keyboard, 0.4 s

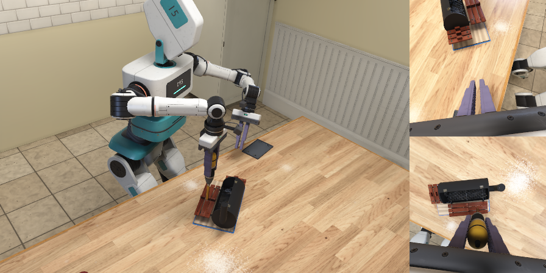R 71 861 1084, 0 100 0, -47 0 -88, 36. L 220 1006 1450, -17 87 -46, -93 0 36, 11. Base. Camera 1094, 3 55 83, 100 -6 0

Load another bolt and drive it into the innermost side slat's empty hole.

R> f23 s22 x10 L> d11 f10 w18 i14 q7 l4
